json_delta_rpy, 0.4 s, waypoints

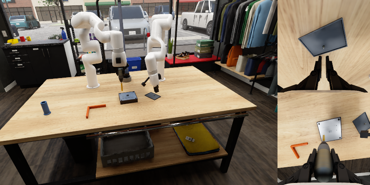R 394 -70 236, 1 0 -100, 17 99 0, 36. L 389 206 61, -2 20 -98, -99 -13 0, 10. Camera 1522 -112 629, -88 14 -45, 17 98 -4

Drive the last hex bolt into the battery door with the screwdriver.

{"right": {"position": {"x": 0.4, "y": -0.1, "z": 0.0}, "rotation": {"roll": -0.3, "pitch": 0.2, "yaw": -0.5}, "grip": 0.00}, "left": {"position": {"x": 1.8, "y": -3.4, "z": -4.5}, "rotation": {"roll": 3.5, "pitch": 0.3, "yaw": -1.5}}}
